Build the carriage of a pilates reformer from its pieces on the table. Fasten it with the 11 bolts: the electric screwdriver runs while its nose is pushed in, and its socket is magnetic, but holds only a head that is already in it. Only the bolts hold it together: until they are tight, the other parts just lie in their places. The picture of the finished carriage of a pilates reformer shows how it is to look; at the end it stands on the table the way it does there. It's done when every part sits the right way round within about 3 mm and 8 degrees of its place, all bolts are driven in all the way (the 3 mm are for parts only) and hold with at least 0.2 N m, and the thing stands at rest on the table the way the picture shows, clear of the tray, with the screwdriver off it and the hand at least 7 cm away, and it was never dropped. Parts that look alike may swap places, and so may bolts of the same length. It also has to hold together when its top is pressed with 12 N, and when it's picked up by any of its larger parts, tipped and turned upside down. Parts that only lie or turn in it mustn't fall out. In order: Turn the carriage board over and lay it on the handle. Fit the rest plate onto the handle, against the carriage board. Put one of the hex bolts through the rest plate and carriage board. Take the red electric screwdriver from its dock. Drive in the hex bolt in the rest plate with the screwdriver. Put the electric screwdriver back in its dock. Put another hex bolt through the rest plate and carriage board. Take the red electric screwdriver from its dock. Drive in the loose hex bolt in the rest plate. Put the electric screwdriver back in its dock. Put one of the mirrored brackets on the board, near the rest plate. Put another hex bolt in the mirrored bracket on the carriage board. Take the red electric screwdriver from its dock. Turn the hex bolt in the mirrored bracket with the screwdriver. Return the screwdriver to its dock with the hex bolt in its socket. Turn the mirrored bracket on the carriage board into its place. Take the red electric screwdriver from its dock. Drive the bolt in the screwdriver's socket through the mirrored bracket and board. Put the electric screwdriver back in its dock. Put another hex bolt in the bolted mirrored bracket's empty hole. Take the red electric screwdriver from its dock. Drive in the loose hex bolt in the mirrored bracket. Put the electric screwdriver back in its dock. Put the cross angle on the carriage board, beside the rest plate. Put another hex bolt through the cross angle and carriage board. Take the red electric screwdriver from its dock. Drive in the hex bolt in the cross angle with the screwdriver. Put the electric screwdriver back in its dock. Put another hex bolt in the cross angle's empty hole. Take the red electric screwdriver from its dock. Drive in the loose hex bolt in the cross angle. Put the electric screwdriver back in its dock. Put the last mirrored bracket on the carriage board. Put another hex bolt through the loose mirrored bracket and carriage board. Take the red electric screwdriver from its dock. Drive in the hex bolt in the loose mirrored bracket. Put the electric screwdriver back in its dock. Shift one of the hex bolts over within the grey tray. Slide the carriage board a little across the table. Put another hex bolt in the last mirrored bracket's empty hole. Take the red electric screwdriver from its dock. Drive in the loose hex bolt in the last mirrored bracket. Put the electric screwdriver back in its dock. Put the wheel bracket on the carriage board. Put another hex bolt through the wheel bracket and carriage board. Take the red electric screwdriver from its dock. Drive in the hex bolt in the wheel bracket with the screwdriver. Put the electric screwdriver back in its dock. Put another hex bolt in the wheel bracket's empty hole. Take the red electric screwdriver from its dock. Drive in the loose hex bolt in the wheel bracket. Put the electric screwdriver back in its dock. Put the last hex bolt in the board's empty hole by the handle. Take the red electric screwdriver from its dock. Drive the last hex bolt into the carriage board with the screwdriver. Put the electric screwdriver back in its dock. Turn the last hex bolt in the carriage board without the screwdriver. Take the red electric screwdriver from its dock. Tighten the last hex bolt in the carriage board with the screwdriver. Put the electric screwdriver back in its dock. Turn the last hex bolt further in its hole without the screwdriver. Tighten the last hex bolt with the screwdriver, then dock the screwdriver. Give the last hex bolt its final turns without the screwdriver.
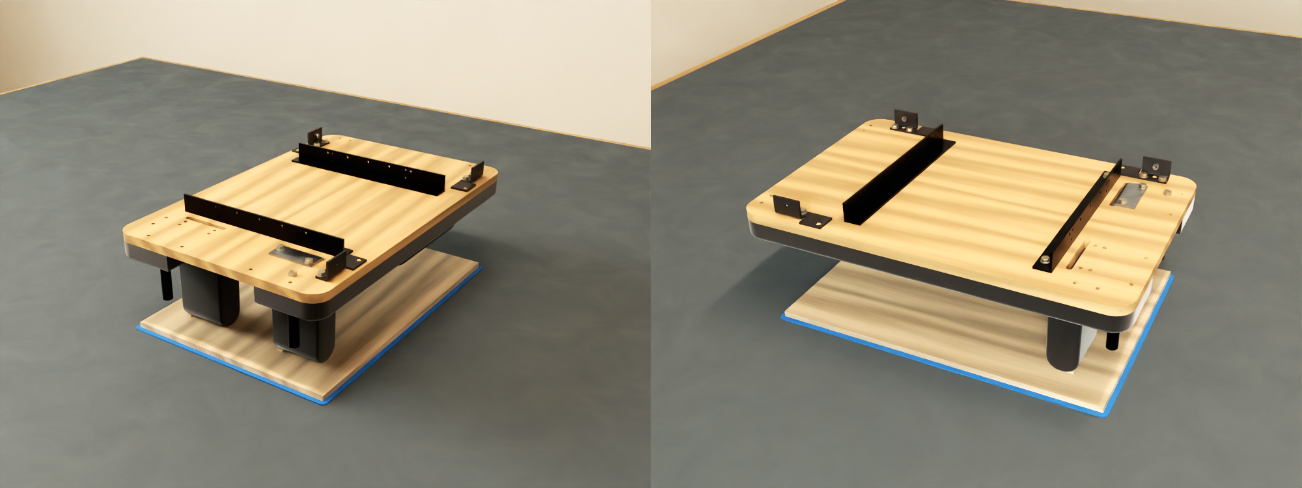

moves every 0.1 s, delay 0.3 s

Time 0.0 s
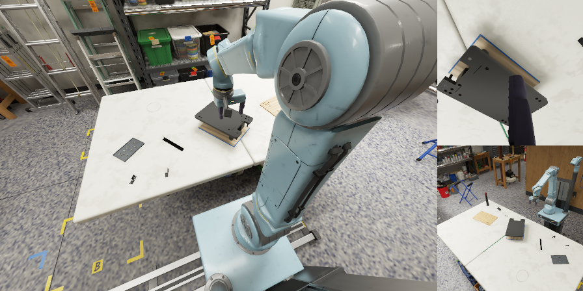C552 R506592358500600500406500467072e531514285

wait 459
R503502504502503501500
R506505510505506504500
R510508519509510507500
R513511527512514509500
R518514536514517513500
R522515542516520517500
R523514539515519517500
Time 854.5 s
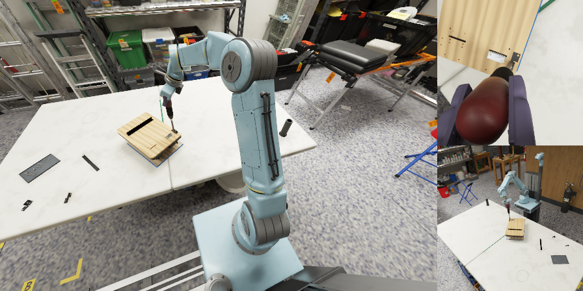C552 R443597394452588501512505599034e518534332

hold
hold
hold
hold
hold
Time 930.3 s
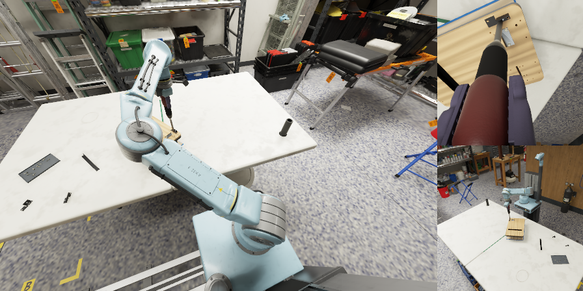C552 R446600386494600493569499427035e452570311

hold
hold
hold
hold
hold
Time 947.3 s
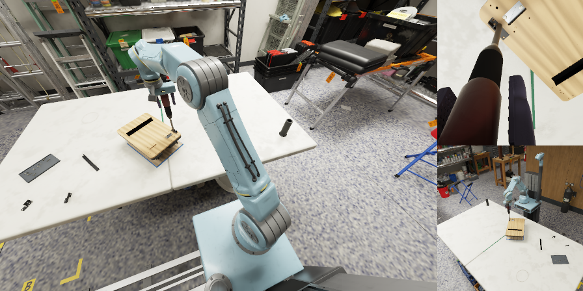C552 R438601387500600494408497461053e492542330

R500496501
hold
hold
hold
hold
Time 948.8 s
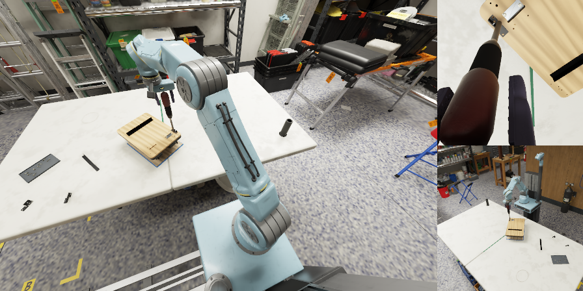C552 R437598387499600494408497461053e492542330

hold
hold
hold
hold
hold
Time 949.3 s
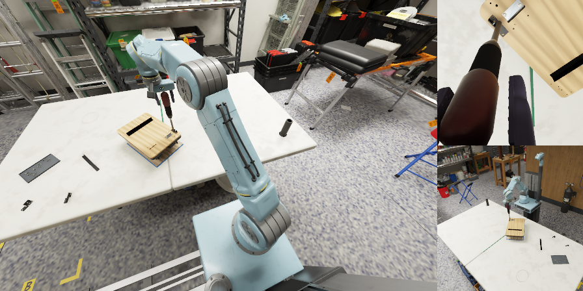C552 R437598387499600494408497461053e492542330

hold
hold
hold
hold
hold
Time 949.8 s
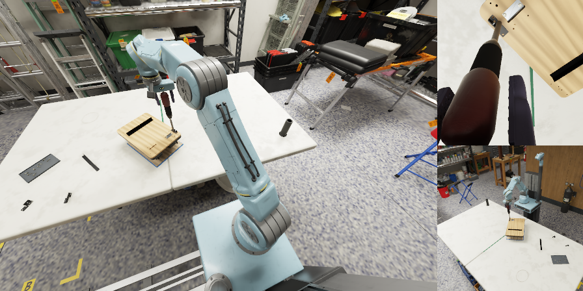C552 R437598387499600494408497461053e492542330

hold
hold
hold
hold
hold
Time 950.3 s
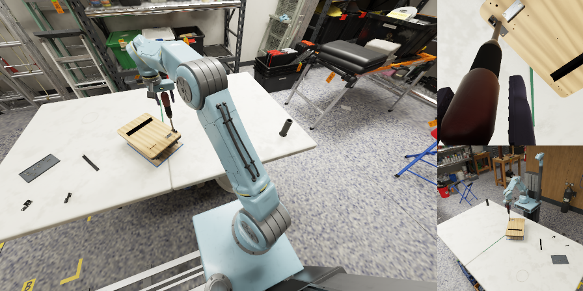C552 R437598387499600494408497461053e492542330

hold
hold
hold
hold
hold
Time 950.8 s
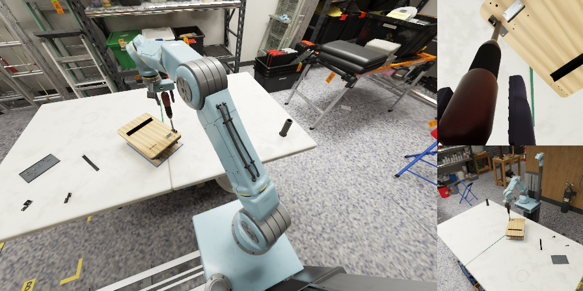C552 R437598387499600494408497461053e492542330

hold
hold
hold
hold
hold
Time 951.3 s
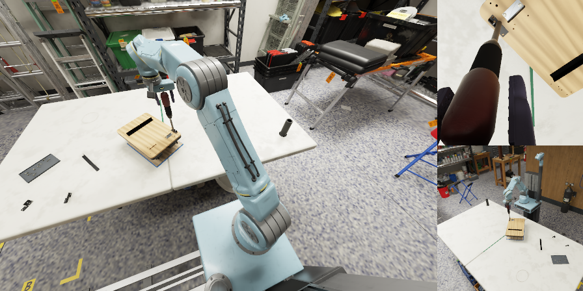C552 R437598387499600494408497461053e492542330

hold
hold
hold
hold
hold
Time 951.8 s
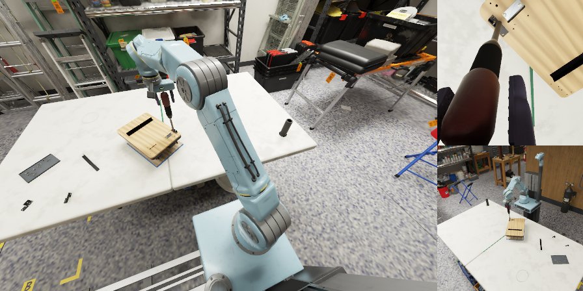C552 R437598387499600494408497461053e492542330

hold
hold
hold
hold
hold
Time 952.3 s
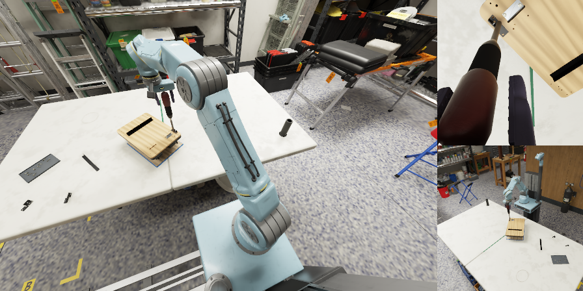C552 R437598387499600494408497461053e492542330

hold
hold
hold
hold
hold
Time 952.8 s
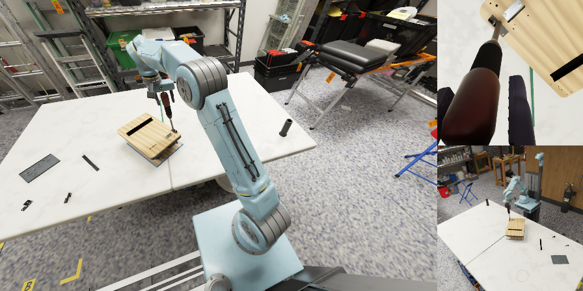C552 R437598387499600494408497461053e492542330

hold
hold
hold
hold
hold
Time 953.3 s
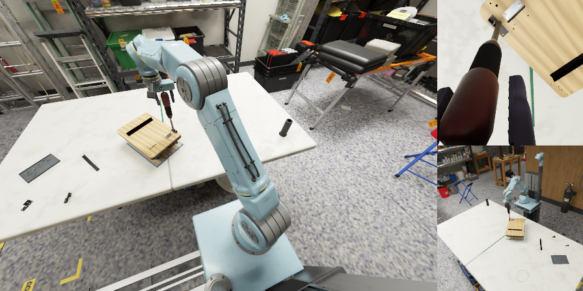C552 R437598387499600494408497461053e492542330

hold
hold
hold
hold
hold
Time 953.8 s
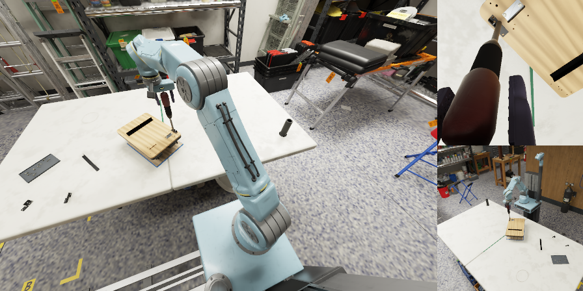C552 R437598387499600494408497461053e492542330

hold
hold
hold
hold
hold
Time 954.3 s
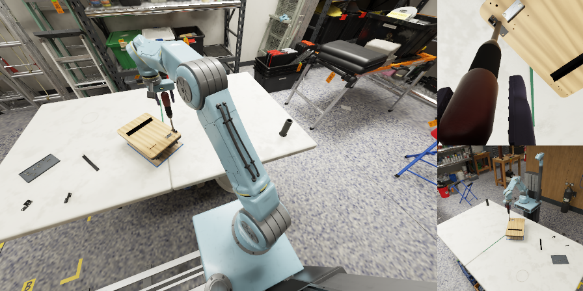C552 R437598387499600494408497461053e492542330

hold
hold
hold
hold
hold
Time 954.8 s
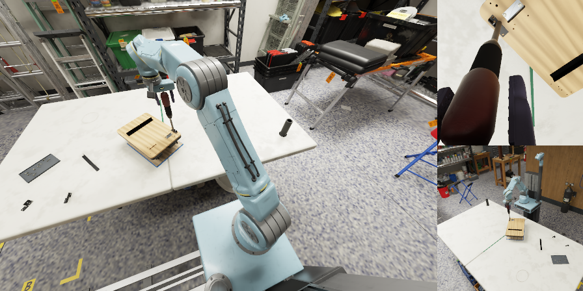C552 R437598387499600494408497461053e492542330

hold
hold
hold
hold
hold
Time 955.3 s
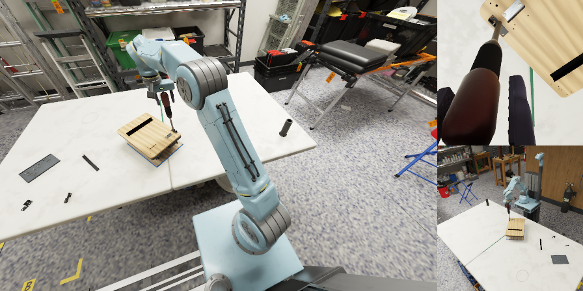C552 R437598387499600494408497461053e492542330

hold
hold
hold
hold
hold
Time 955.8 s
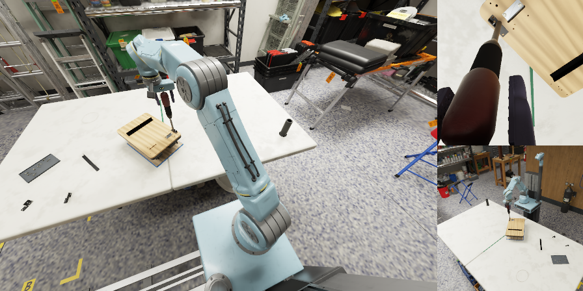C552 R437598387499600494408497461053e492542330

hold
hold
hold
hold
hold
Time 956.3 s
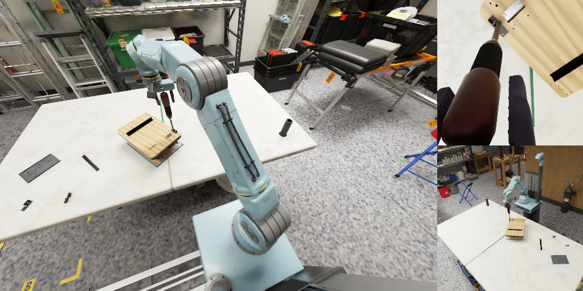C552 R437598387499600494408497461053e492542330

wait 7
R500495500
R501487501
R502480501
R502477501
R500475501
R500473501
R500477501500502501500
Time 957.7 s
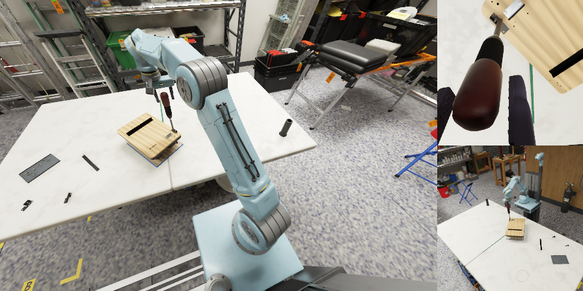C552 R438593388499600494408497461053e492542330

R501482501501506503500
R502489500501512506500
R504495499502518510470
R506498500502523513500
R509499500501527515500
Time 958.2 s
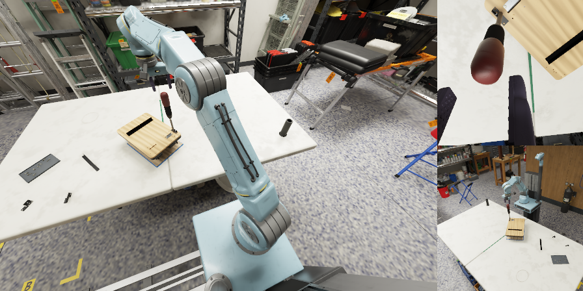C552 R438580388497600495407496464053e492542330

R510499499499529517500
R509499498497529518500
R509499499495528518500
R509499499494527519500
R509498499492526520500
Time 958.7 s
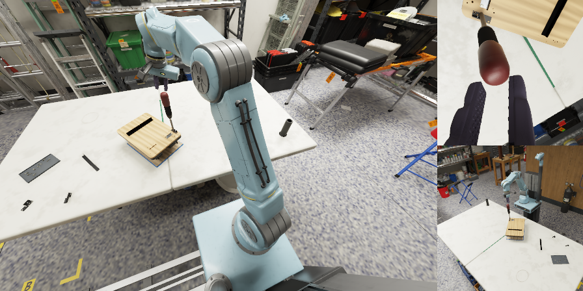C552 R442579388472596504404472508022e504531321

R510497498490526520500
R510498499489524520500
R509498499488523521500
R508497500486522522500
R508497499484520523500
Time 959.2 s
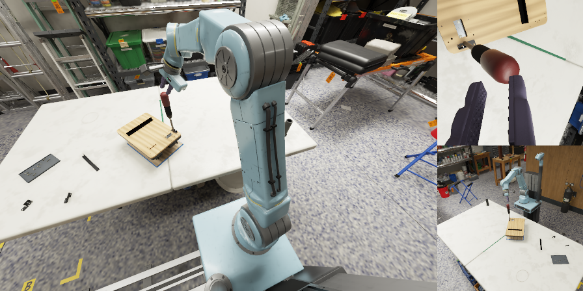C552 R446578387443581514437447557023e516523311

R508497499483518523500
R508497499482517523500
R508498499482515523500
R509500498481514524500
R510510498480512524500
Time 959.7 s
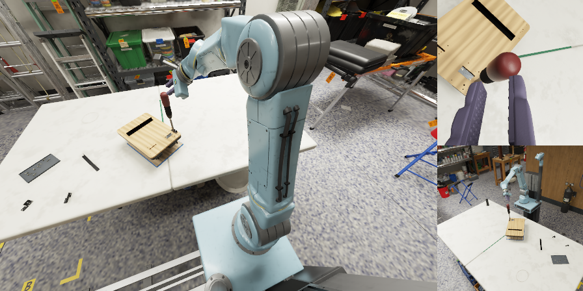C552 R451577387421558522490452587023e523520306

R510524497479510524500
R507539497483507520500
R502548497490504513500
R499554499494502507500
R500556500e497524544
